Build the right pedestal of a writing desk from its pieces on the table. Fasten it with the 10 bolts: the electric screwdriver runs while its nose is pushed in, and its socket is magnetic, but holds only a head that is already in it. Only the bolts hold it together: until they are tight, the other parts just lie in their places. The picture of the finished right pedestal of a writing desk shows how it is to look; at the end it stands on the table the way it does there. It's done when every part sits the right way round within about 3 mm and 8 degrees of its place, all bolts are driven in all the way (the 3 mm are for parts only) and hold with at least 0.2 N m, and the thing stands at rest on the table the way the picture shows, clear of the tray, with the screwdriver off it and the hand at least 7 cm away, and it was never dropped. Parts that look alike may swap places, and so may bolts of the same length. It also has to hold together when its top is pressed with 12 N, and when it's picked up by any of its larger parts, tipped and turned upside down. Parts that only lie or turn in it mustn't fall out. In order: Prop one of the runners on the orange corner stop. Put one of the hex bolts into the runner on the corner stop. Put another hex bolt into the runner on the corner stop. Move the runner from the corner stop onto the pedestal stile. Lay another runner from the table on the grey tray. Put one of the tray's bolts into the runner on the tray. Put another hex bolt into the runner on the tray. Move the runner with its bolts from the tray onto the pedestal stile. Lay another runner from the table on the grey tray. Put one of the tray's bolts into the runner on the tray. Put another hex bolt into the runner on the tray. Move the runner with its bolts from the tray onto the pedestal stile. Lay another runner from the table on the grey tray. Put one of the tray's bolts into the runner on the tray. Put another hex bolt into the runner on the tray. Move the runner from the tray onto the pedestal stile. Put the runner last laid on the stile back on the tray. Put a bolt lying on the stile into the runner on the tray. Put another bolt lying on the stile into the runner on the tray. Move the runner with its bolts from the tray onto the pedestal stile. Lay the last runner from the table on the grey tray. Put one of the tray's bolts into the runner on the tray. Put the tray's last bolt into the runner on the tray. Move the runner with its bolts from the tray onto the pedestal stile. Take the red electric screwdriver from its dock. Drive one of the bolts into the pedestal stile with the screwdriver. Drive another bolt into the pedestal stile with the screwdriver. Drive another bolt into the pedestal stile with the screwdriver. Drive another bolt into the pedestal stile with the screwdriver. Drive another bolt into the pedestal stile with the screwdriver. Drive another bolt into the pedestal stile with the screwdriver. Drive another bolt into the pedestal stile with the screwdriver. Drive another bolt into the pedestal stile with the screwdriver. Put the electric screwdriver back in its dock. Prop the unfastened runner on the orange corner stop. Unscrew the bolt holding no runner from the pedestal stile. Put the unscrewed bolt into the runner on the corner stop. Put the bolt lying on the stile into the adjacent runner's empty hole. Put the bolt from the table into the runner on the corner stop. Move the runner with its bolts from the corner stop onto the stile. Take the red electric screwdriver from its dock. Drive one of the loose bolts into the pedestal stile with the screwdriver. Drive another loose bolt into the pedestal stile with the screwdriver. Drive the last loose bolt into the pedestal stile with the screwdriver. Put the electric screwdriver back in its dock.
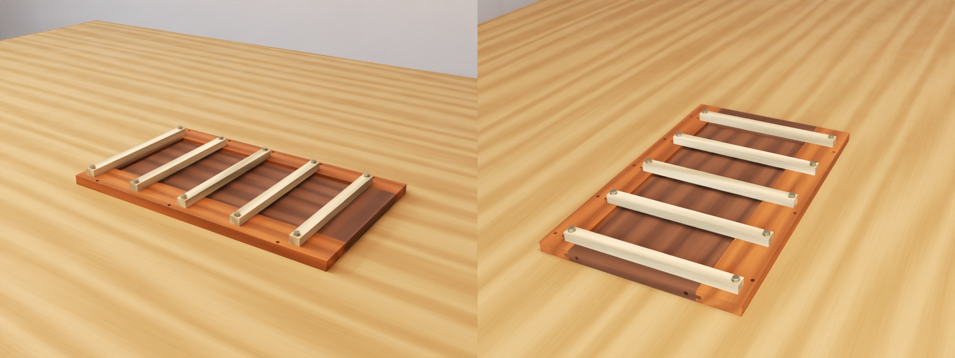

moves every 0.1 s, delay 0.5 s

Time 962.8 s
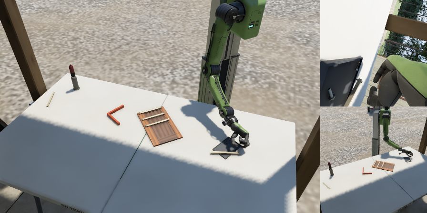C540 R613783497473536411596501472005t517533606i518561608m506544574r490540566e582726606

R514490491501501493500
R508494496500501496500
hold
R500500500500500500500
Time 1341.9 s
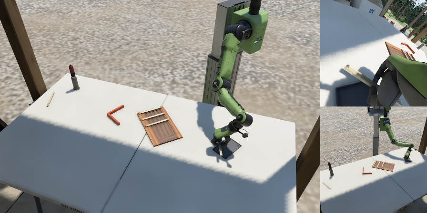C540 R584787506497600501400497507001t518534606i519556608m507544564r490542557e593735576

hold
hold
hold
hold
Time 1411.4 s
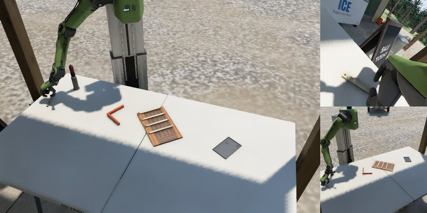C540 R306790624495600498400495498008t517531606i518563608m506543574r490540566e354681663

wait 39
R501502501500500500500
R502509502501500499500
R502514503
R501513502501501499500
R500510501
hold
R500501501500500500500
hold
hold
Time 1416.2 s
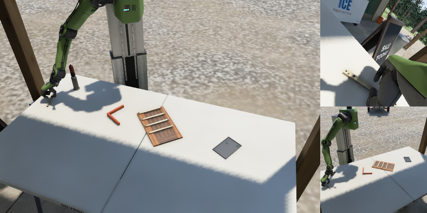C540 R307793625497600499400497499008t517531606i518563608m506543574r490540566e356684661

hold
hold
hold
R501500500
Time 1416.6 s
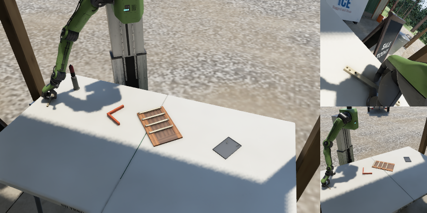C540 R307796626498600500400498499008t517531606i518563608m506543574r490540566e359687659

R501501499
hold
R500501500
R500502500
R500502500500500500500
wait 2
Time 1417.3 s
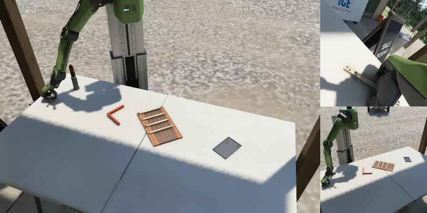C540 R307796625498600500400498499008t517531606i518563608m506543574r490540566e359687658

R501501500
hold
R500501500500500500500
R500501500
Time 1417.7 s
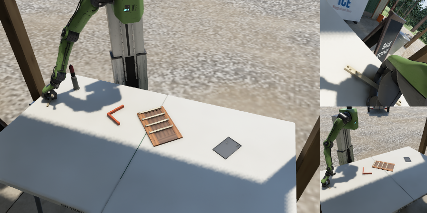C540 R307797625498600500400498499008t517531606i518563608m506543574r490540566e359688658

hold
R500500500
hold
hold
Ri499500501
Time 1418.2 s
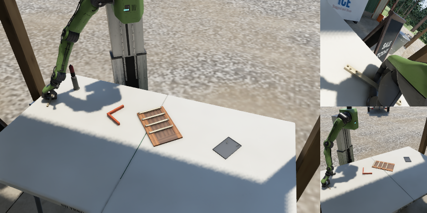C540 R307797625498600500400498499008t517531606i518563607m506543574r490540566e360688657

hold
hold
hold
hold
R501500500
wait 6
Ri499500500
Rt500505500i500495500
R500501500
Ri501495500
Ri500495500
Rt500497500i500495500
Rt500499499i500498499m500500499
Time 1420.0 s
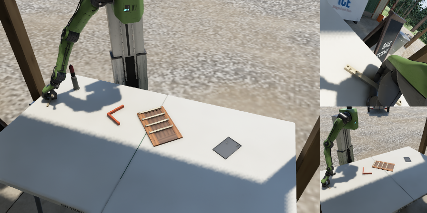C540 R307797625498600500400498499007t517531606i518563608m506543574r490540566e359688658

Rt501502498i501497498m500500497r500500497
Ri501499498
Rt501504499i501497499m500500497r500500497
Ri500497499m500500497r500500497
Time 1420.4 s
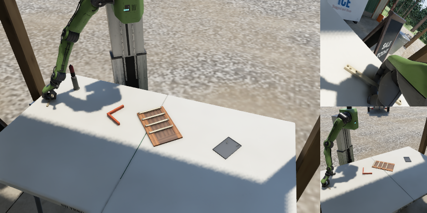C540 R307797625498600500400498500001t517535607i518558608m506543574r490540566e360688657

Rm501500497
Rm501500497r500500497
Rt500504498m500500497r500501497
Rm500500497
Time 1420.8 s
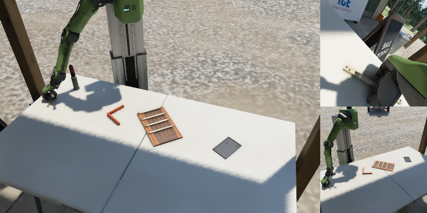C540 R307797625498600500400498499001t518534606i519557607m506543571r490540563e360688657

Rm500501498
Rm500501498r500501499
hold
Rr500501499
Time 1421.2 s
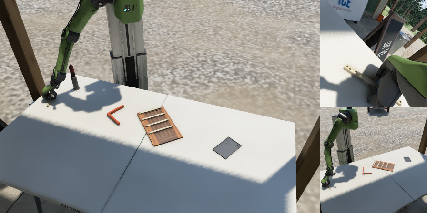C540 R307797625498600500400498499000t518535606i519557607m507543568r490540560e360688657

hold
R500498500
R500492500500500501500
R500486500499499501500
R501484500499499501500
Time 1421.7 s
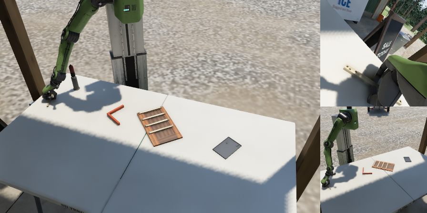C540 R307797625498600500400498499001t518535606i519557607m507544564r490542557e360688657

R501488500
R501494500
R500499500500500500500
hold
R501500500
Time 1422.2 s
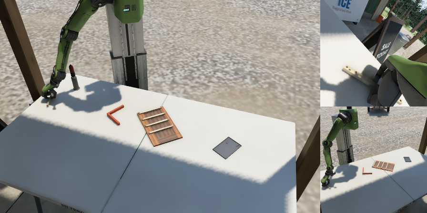C540 R307793625497600499400497499001t518535606i518557608m507544564r490542557e356683662

hold
Rt500503499
hold
Ri501496499
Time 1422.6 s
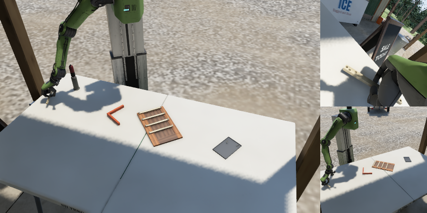C540 R307791625496600499400496499001t518535606i518557608m507544564r490542557e355682663

hold
R500500500
hold
hold
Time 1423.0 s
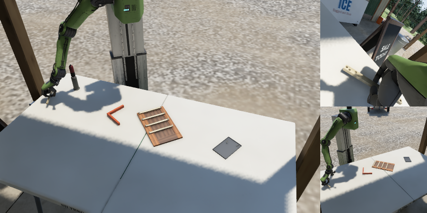C540 R307791625496600499400496499001t517535606i518557608m507544564r490542557e355682663

hold
hold
hold
hold
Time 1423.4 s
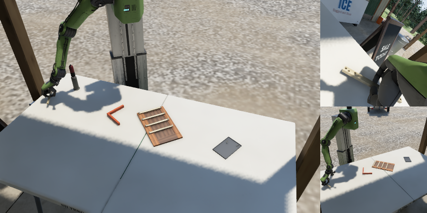C540 R307791625496600499400496498001t517535606i519557608m506544564r490542557e355682663

hold
hold
hold
Rt501503499
hold
hold
Ri500497498
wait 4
